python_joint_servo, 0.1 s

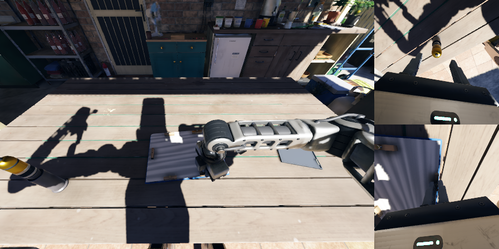R joints 67 30 -91 123 -114 90 159, 301 -66 40, 0 0 -100, -92 -40 0, 9. L joints 123 105 -98 120 -85 115 -27, 257 460 241, -1 0 -100, -69 -72 0, 68. Torso joints 368. Base. Head 1 47. Camera 120 1 481, 68 1 -73, 2 -100 0
right.servo_j([1.170, 0.527, -1.594, 2.142, -1.986, 1.571, 2.775])
right.gripper.move(0.009)
left.servo_j([2.154, 1.833, -1.715, 2.092, -1.488, 2.009, -0.472])
left.gripper.move(0.068)
torso.move(0.368)
base.move(0.000, 0.000, 0.000)
head.move(0.016, 0.821)

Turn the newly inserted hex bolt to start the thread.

right.servo_j([1.171, 0.527, -1.595, 2.142, -1.985, 1.571, 2.771])
right.gripper.move(0.020)
head.move(0.016, 0.819)
